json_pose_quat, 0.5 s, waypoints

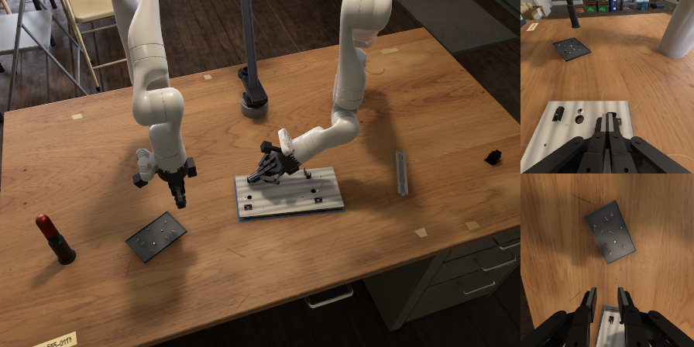R 431 -341 172, 0 0 -100, -100 0 0, 30. L 341 -102 57, -15 -78 -61, -98 20 0, 0. Camera 1155 -357 1109, -60 20 -77, 31 95 0
{"right": {"position": [0.431, -0.341, 0.172], "rotation": [0.000, 0.706, -0.709, 0.001], "gripper": 0.030}, "left": {"position": [0.341, -0.102, 0.057], "rotation": [0.340, 0.568, -0.695, 0.281], "gripper": 0.000}}

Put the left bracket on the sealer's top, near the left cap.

{"right": {"position": [0.430, -0.340, 0.172]}, "left": {"position": [0.342, -0.101, 0.052], "rotation": [0.341, 0.573, -0.694, 0.272]}}
